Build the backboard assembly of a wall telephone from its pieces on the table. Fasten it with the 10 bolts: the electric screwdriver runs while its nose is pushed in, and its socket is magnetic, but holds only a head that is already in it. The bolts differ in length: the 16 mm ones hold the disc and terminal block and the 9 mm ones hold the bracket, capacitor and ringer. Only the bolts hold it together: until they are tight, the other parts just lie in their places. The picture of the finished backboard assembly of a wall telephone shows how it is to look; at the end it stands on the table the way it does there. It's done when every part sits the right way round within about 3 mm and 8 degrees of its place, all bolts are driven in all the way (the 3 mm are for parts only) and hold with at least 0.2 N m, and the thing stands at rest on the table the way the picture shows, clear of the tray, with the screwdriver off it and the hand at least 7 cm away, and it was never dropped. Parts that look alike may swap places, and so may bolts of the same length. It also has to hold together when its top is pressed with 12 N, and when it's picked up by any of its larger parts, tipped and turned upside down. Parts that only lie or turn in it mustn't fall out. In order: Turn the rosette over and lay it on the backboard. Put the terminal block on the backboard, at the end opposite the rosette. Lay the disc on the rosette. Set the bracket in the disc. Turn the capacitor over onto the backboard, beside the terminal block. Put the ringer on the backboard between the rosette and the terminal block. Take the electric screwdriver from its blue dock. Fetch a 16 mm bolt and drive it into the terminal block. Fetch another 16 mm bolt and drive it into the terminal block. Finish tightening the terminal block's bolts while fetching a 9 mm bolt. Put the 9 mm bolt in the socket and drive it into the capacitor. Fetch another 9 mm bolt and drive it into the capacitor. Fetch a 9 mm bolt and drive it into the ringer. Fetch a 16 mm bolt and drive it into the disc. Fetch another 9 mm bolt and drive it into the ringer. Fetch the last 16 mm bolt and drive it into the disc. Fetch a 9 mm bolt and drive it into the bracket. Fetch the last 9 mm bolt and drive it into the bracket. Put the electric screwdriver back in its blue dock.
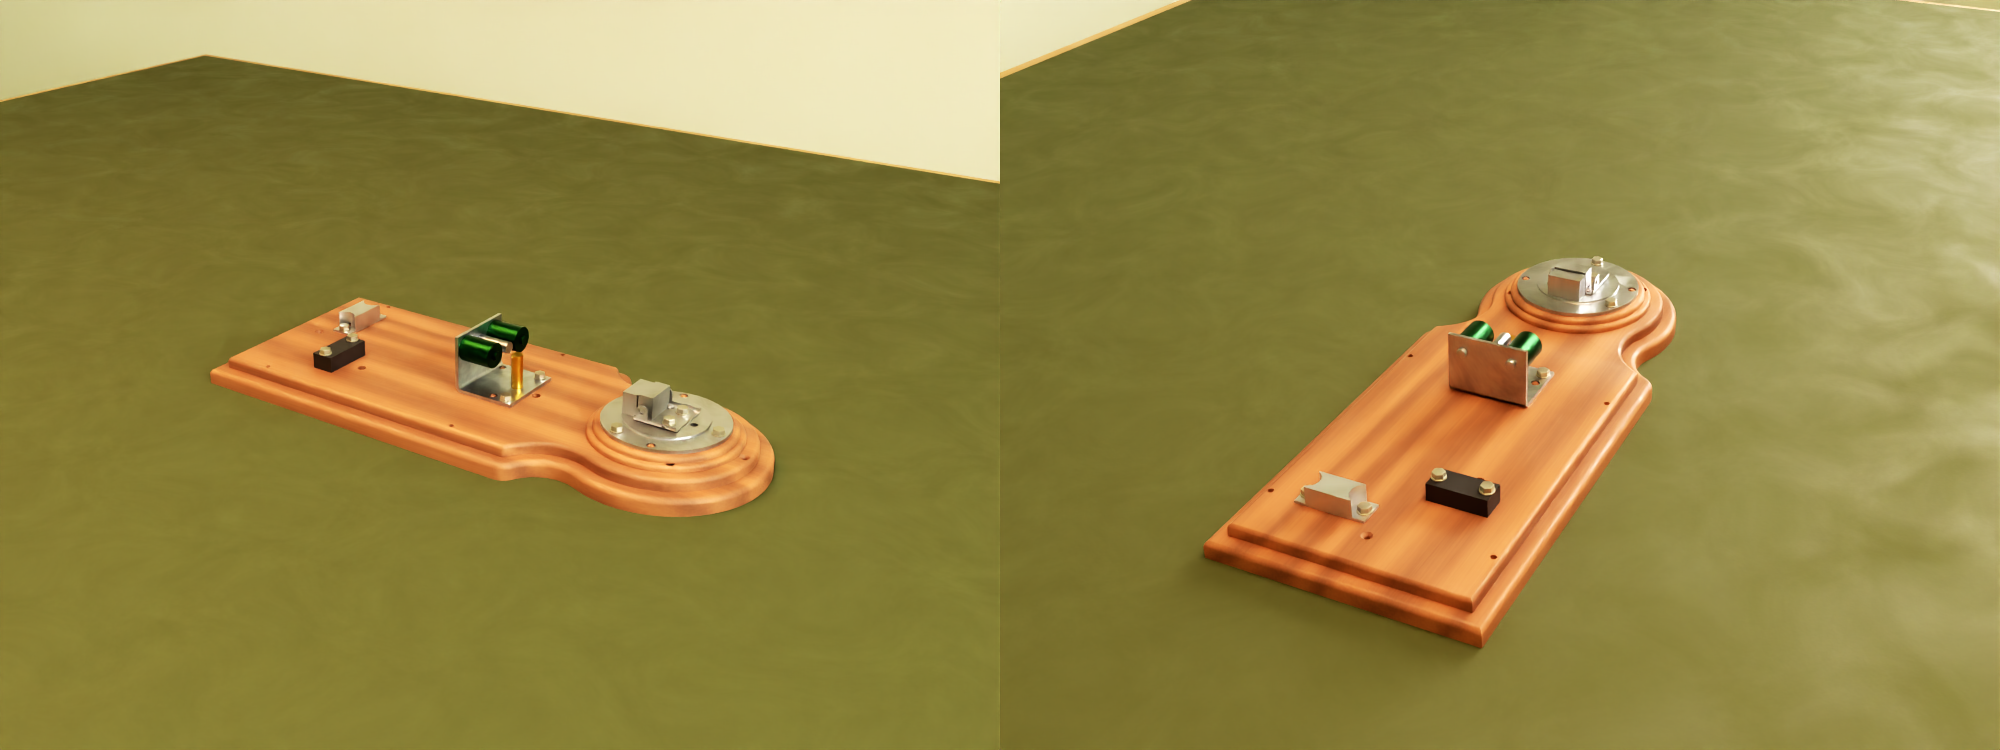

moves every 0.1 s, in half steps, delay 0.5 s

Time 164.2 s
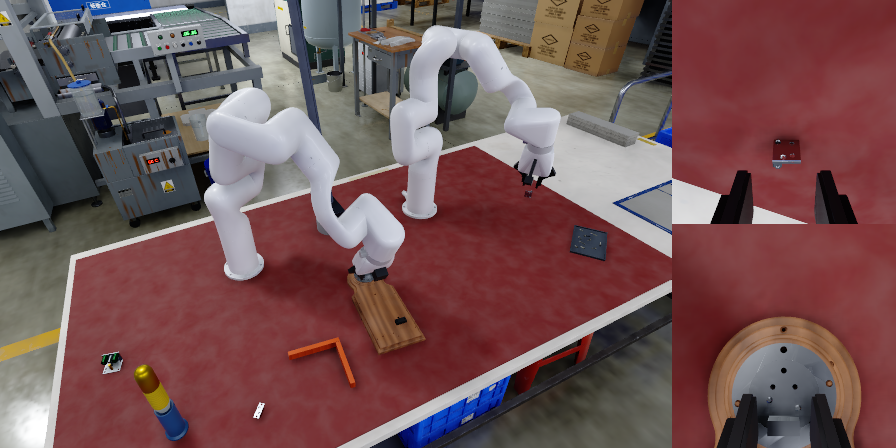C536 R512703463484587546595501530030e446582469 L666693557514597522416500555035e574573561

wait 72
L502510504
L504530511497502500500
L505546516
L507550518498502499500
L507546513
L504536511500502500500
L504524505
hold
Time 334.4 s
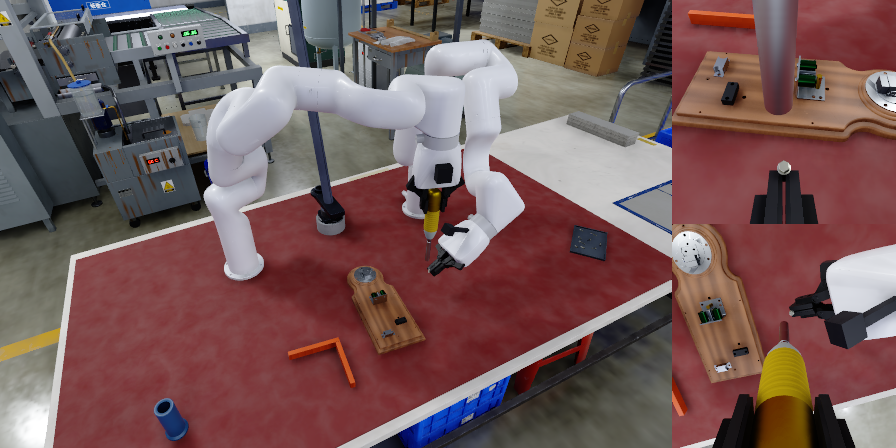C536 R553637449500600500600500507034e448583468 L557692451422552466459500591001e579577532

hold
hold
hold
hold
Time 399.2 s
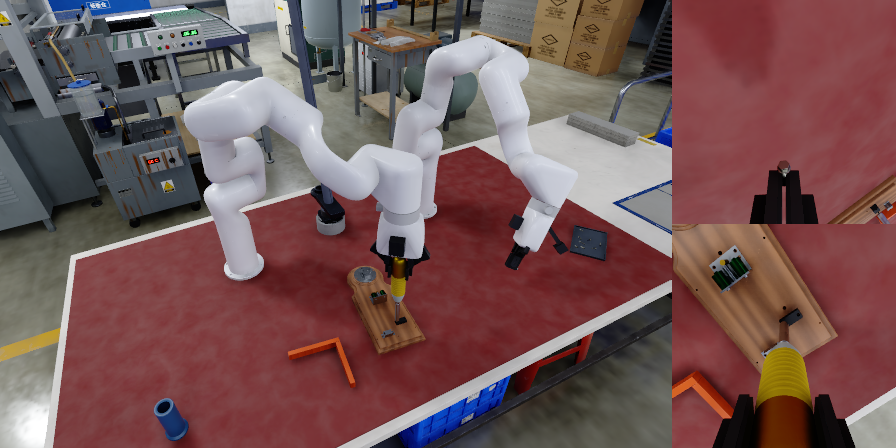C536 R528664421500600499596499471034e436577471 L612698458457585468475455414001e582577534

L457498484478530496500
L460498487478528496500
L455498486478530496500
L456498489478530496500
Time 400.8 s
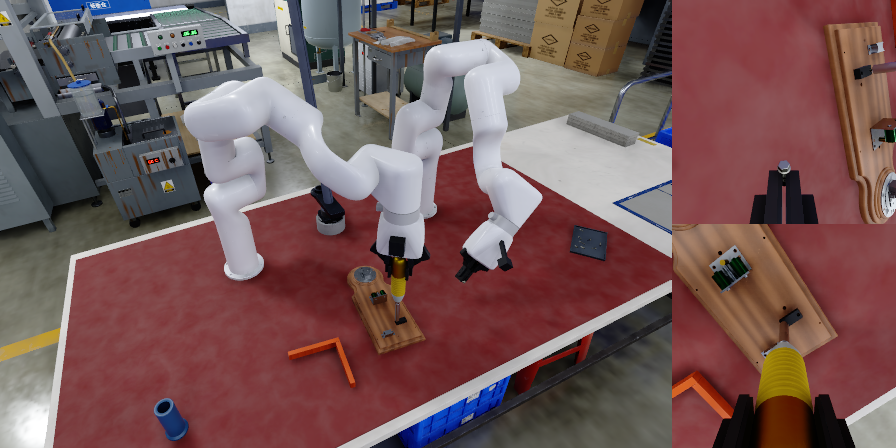C536 R528664421500600499596499471034e436577471 L574696447437569464425435506001e578577531

L456498492471522495500
L456498492471522495500
L456498492471522495500
L454498490471522495500
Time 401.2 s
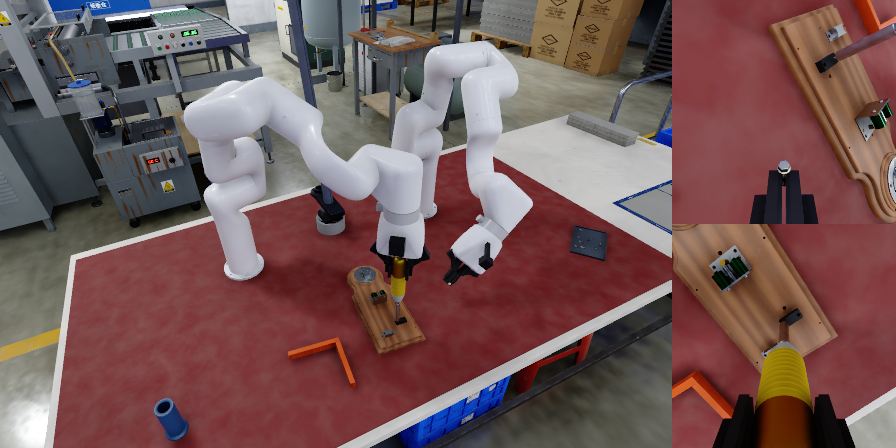C536 R528664421500600499596499471034e436577471 L564696444432564464426442534001e578578530

L454498490471522495500
L456498492472522494500
L456498492471522495500
L455498493469520494500
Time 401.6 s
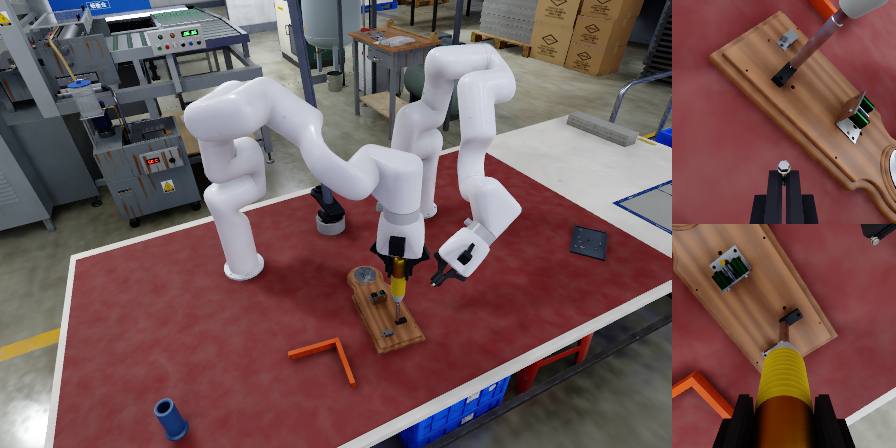C536 R528664421500600499596499471034e436577471 L554696442428559463433455558001e577578528

L455498493469520494500
L455498493471520495500
L462502494475518496500
L472512497482512497500
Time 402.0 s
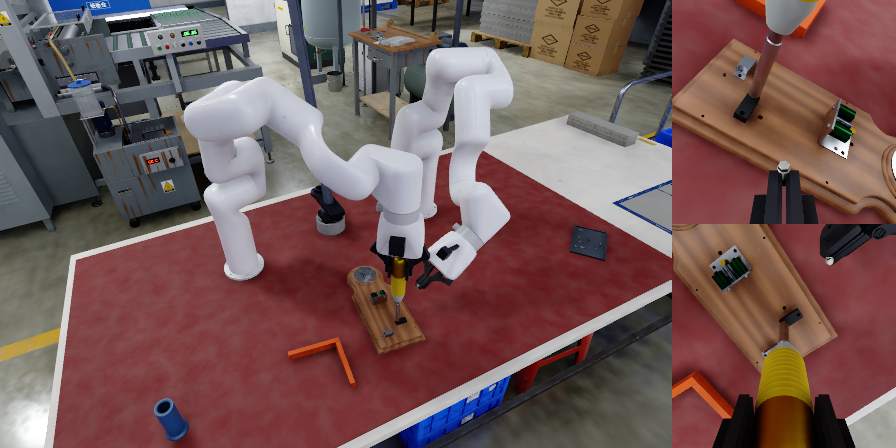C536 R528664421500600499596499471034e436577471 L545695441424554463443472577001e577579525

L485526496488506499500
L494538498
L498540499498502499500
L502536501
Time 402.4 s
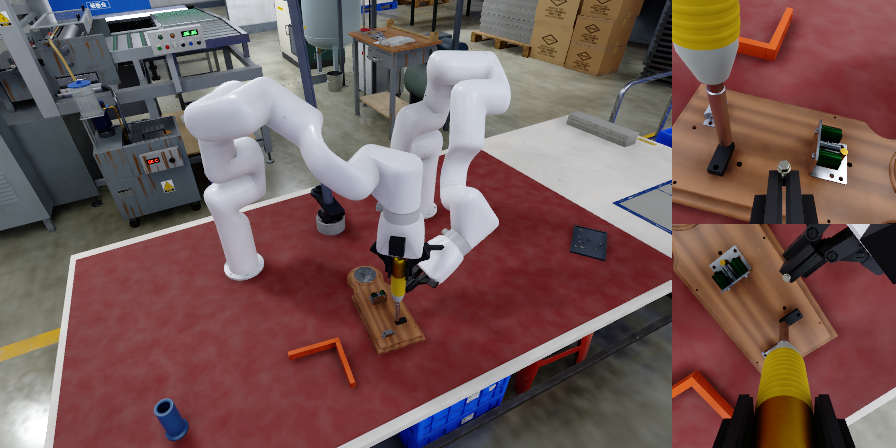C536 R528664421500600499596499471034e436577471 L535695439420549464455493589001e577581522

L502524501
L500512500500498500500
L500502500
hold
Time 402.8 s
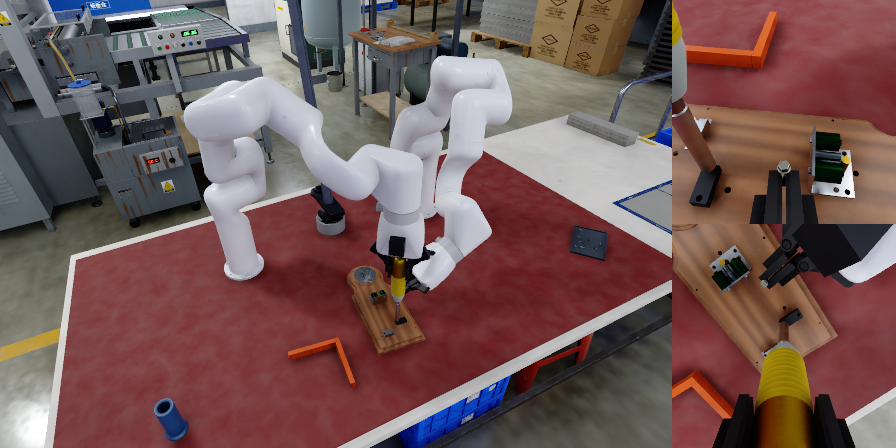C536 R528664421501600499596499471034e436577471 L532701438419547464459500591001e579585515

hold
Re506500512 L500500500e488498499
hold
L498506499
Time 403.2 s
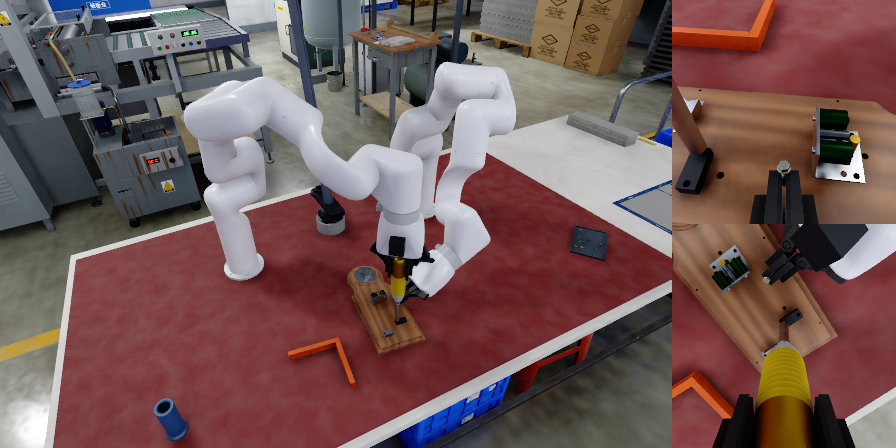C536 R528664421501600499596499471034e436577471 L532705438419547464459500591001e580586513

L501510498
hold
L500510503
hold
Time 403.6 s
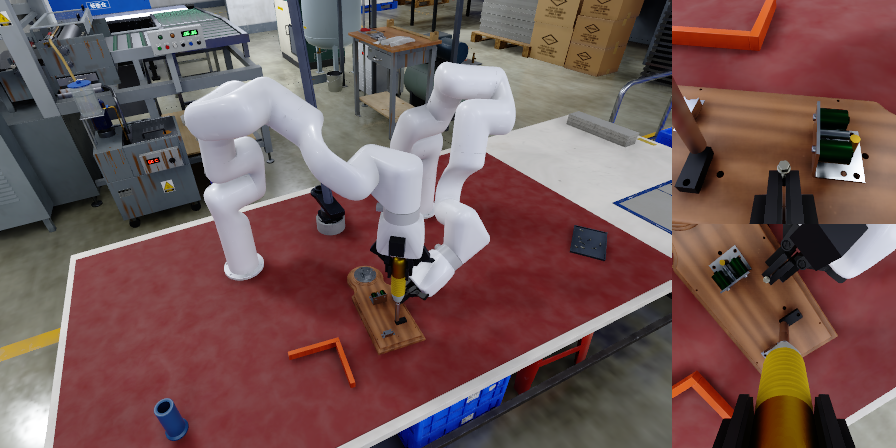C536 R528664421501600499596499471034e437577472 L532705439419547464459500591001e579586513

hold
hold
hold
hold
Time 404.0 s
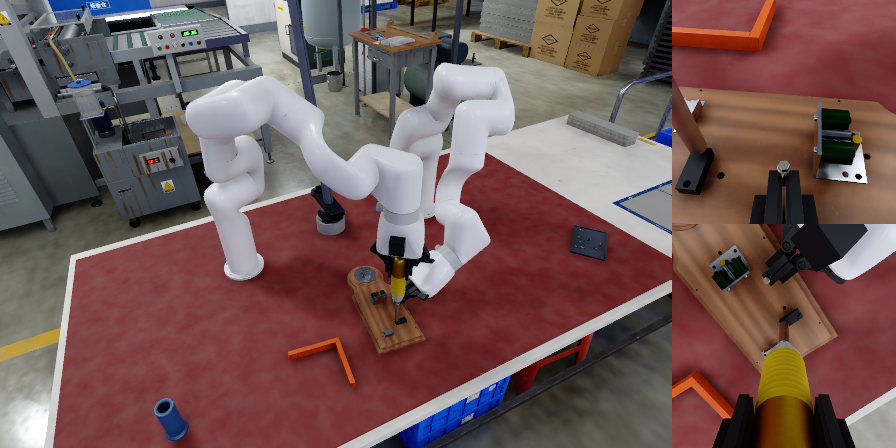C536 R528664421501600499596499471034e437577472 L532706438419546464460501591001e579586512

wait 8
R500502500500498500500
R500494500500494500500
R499490502
R499482502
R501470498500498500500
R501464498
R500466500
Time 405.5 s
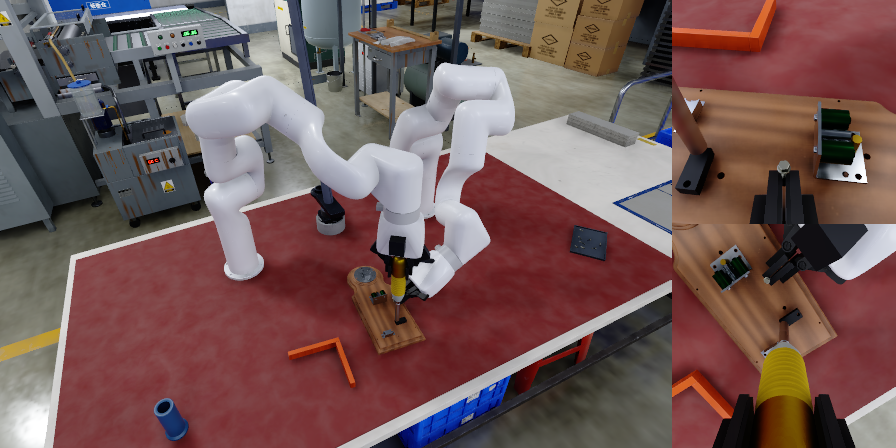C536 R528664421500600499596500472034e437577472 L532706438419546464460501591001e579587512

R500468500
R500480500
hold
hold
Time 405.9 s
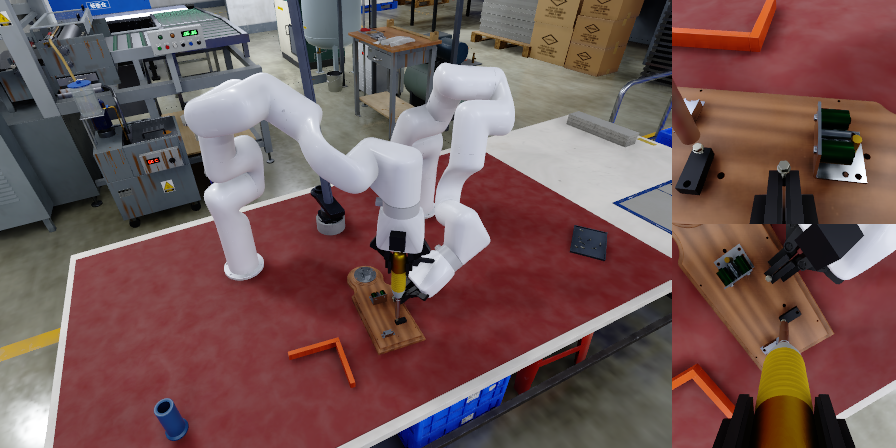C536 R528659421501600499597499474034e436577473 L532706438419546464460501591001e579587512

hold
hold
hold
hold
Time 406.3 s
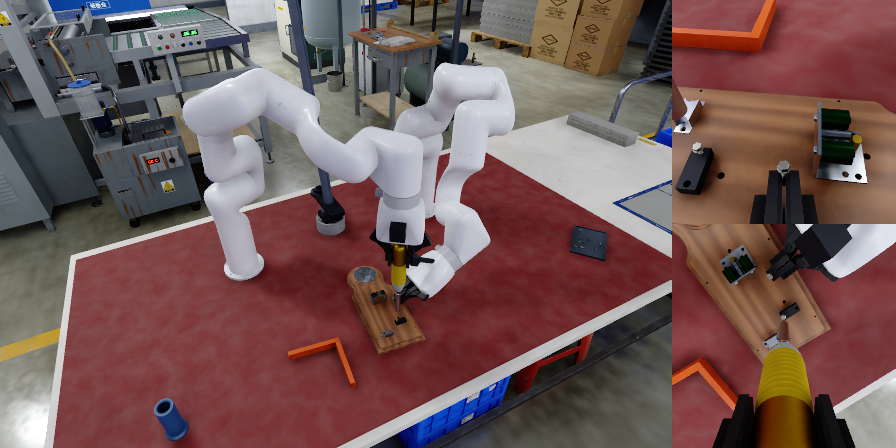C536 R528655421501600499597499474034e435577474 L532706438419546464460501591001e579587512

hold
hold
hold
hold
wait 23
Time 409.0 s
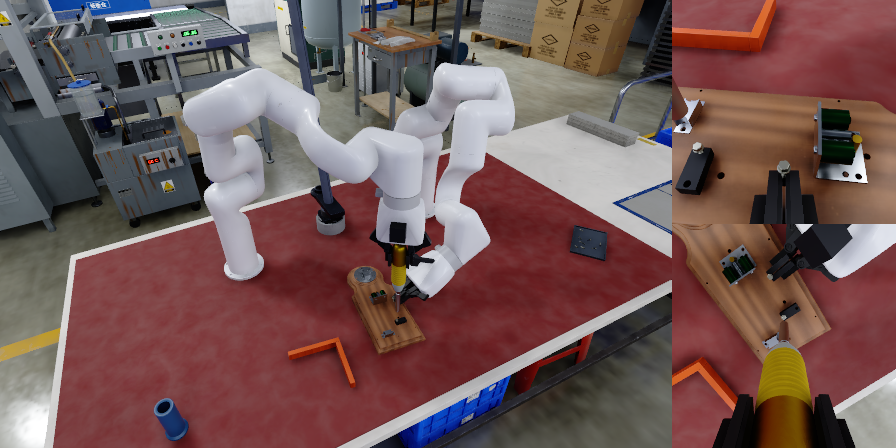C536 R528655421501600499597499474034e435577474 L532706438419546464460501591001e579587512

hold
hold
hold
hold
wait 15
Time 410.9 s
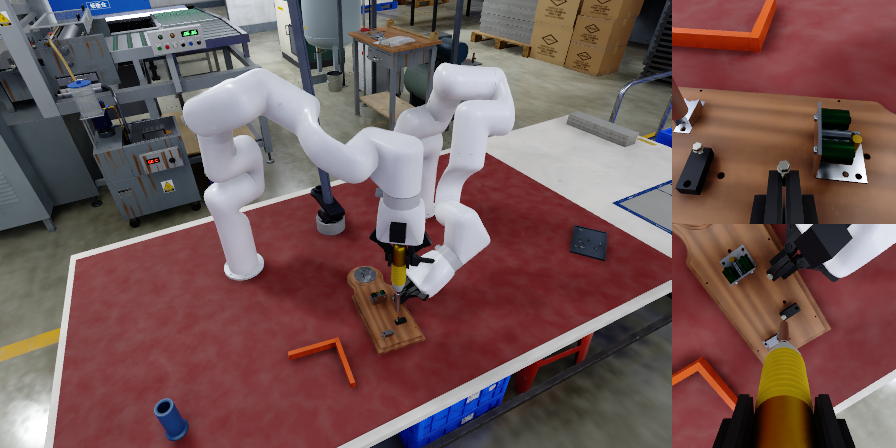C536 R528655421501600499597499474034e435577474 L532706438419546464459501591001e579587512

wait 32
L502506501
L504492498
R502496501500502500500 L514474495500500500500
R506482509500506500500 L534450491498500506500
R511468518500510500500 L555444494497500510500
R524452531500516500500 L563450513495500514500
R532444540500524500500 L553466536493502515500
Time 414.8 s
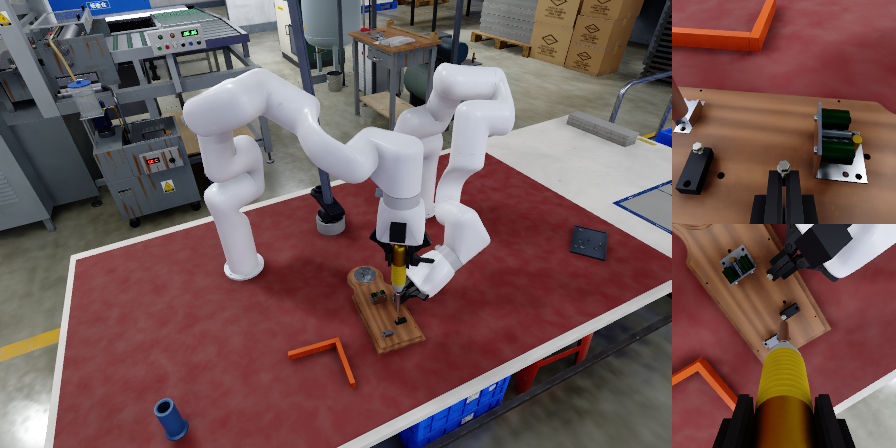C536 R528655421501600499597499474034e435577474 L532705438419547464459500591001e579586513

R540440550502530501500 L536484542496502512500
R542440557502534501500 L519494537497500508500
R544452561502534501500 L506500522
R540468556500532500500
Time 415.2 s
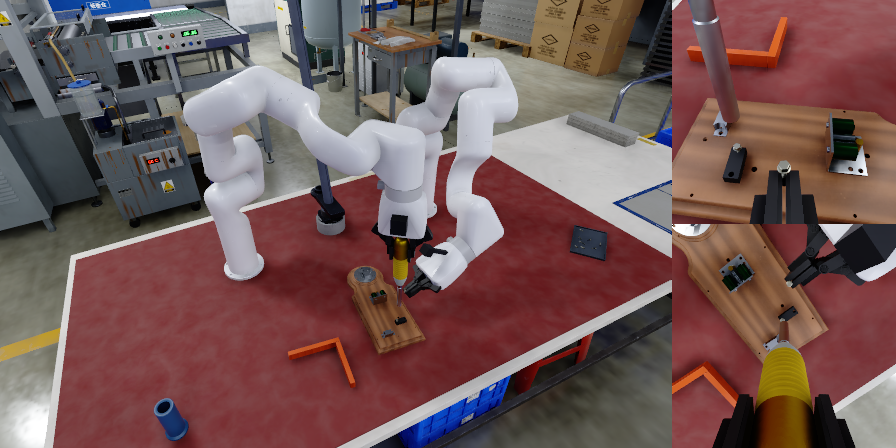C536 R531649425501600499594499466034e435577474 L542694438417541462459500591001e580582520

R530484543500526500500
R518492529500516500500
R507498513
R504498505500502500500
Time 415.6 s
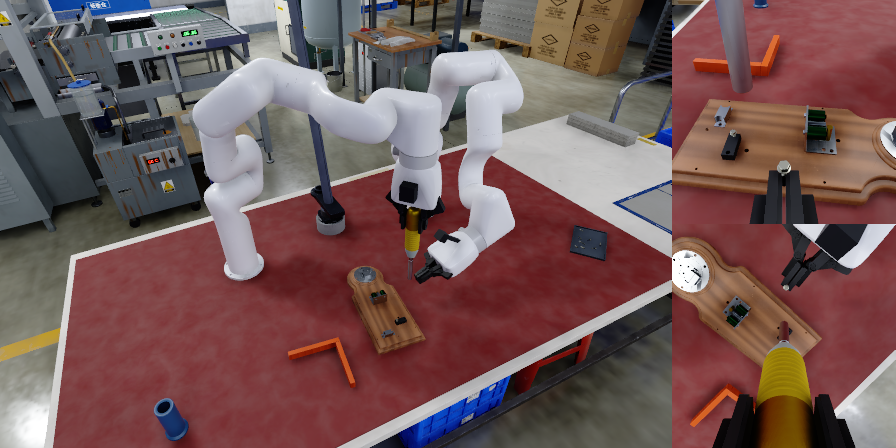C536 R539637437500600500583500445034e439578475 L547692445415535461459500591001e582581523

hold
hold
hold
hold
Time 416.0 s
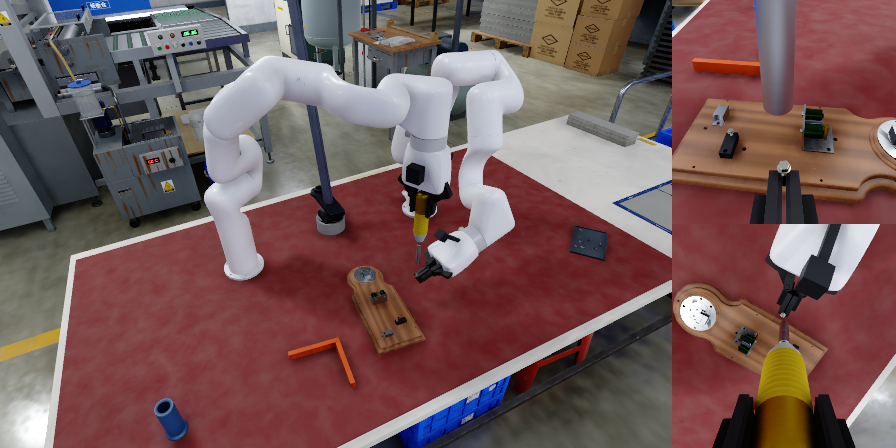C536 R544635444500600500575500434034e442579475 L547692445415535462459500591001e582581523

hold
hold
hold
hold
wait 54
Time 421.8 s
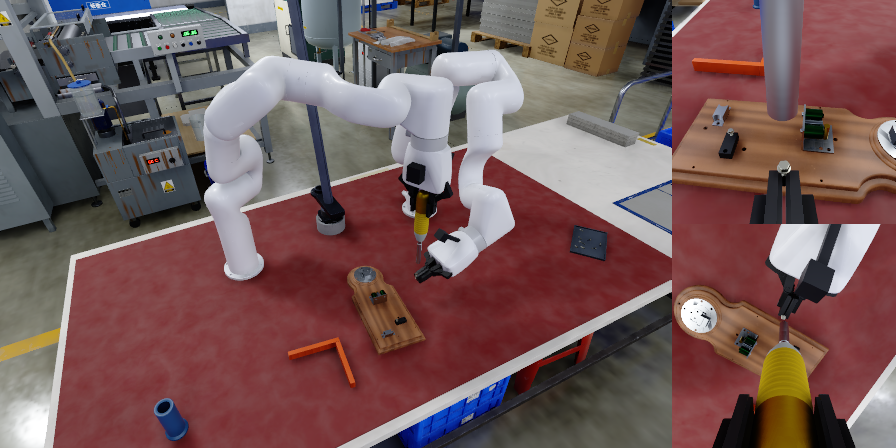C536 R544635444500600500575500434034e442579475 L547692445415535462459500591001e582581523

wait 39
R500500500
R497514500500504500500
R497528500500508500500
R496532499500508500500
R498524499500506500500
R500518500500504500500
R500516500500502500500
R500508500 L500498500
hold
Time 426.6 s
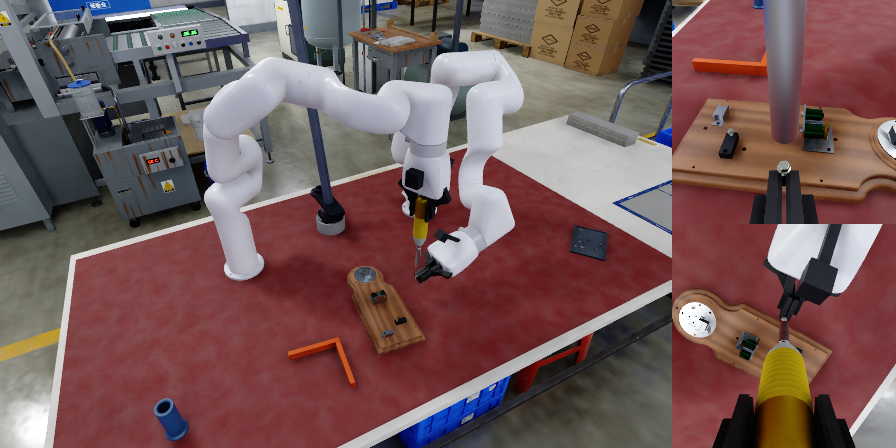C536 R544641444499600500572500430034e442579475 L547692445415535462459500591001e582581523

hold
hold
hold
hold
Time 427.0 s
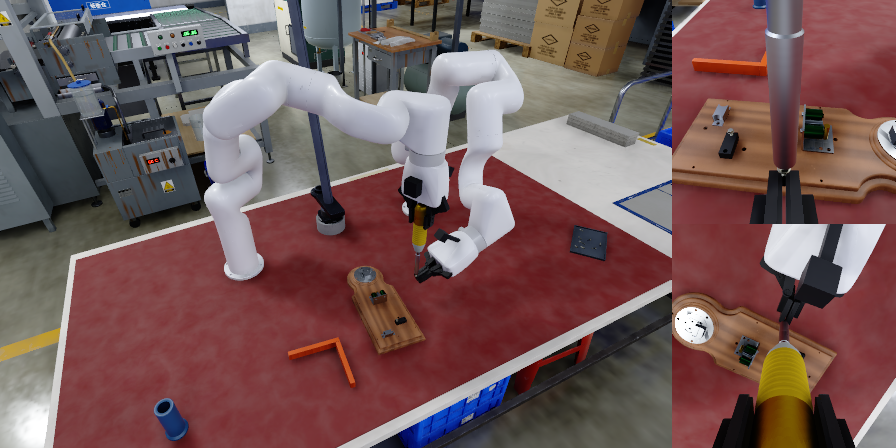C536 R544644444500600500571500429034e442578475 L547692445415535462459500591001e582581523

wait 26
R502498501499500502500
R503498502
hold
R500500500
R498504499
R498504499
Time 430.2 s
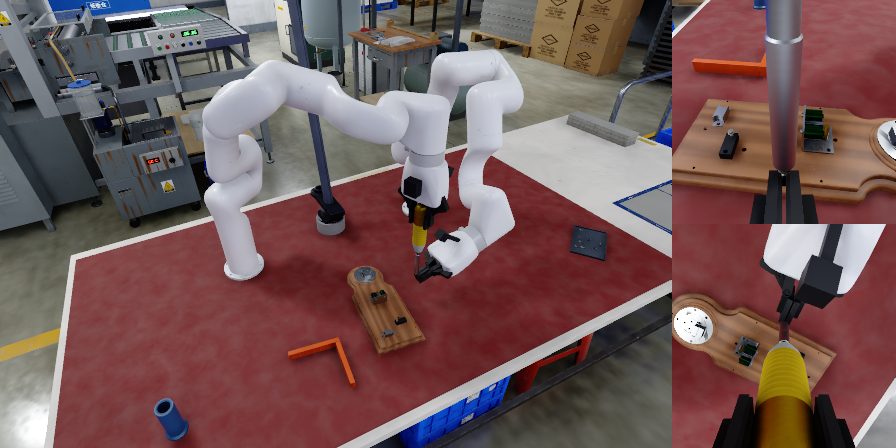C536 R544644444499600499570500429034e442579475 L547692445415535462459500591001e582581523

hold
R500500500500506500500
R500500500500512500500
R500500500500516500500
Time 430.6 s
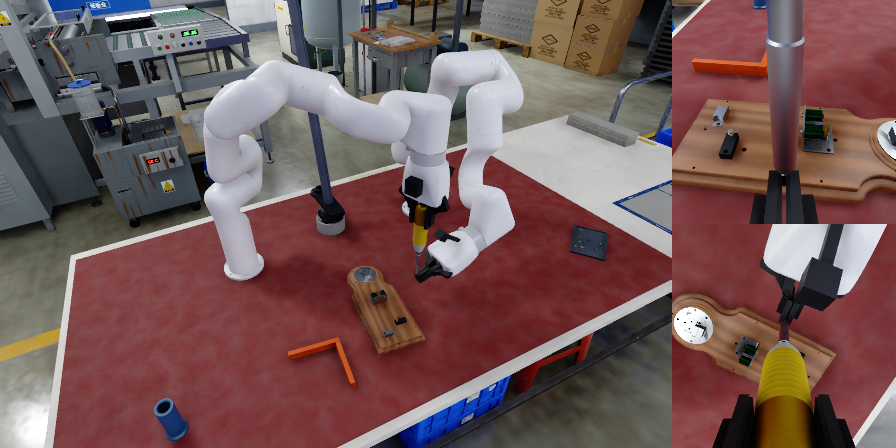C536 R544645444499600499571500429034e442579475 L547692445415536462459500591001e582581523

R500500500500518500500
R500498500500518500500
R502496501500516500500
R500498500500510500500
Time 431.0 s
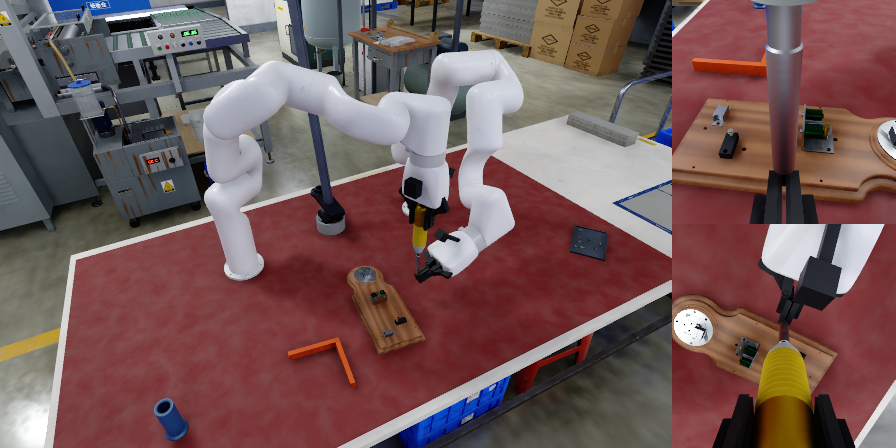C536 R544645444499600499567500426034e442579475 L547692445415536462459500591001e582581523

hold
hold
hold
hold
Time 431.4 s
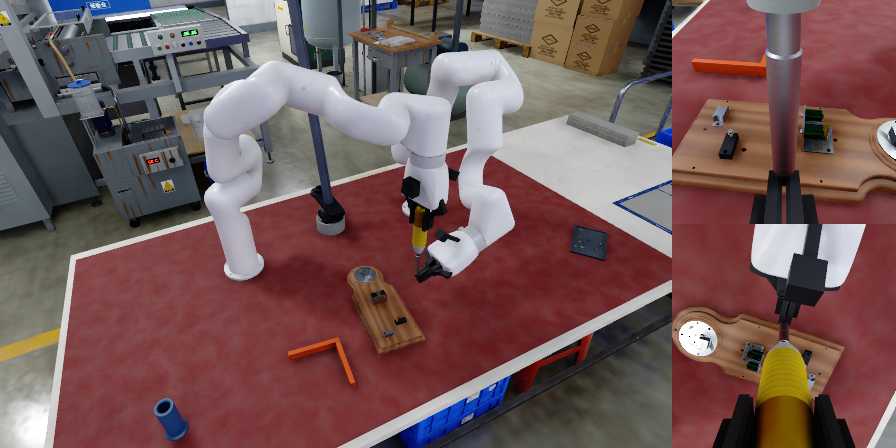C536 R544645444499600499557500418034e442579475 L547692445415535462459500591002e582581523

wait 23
L500502500500500500514
L500502500500500500504
L506500502
L523500510
L539500518
L555500524
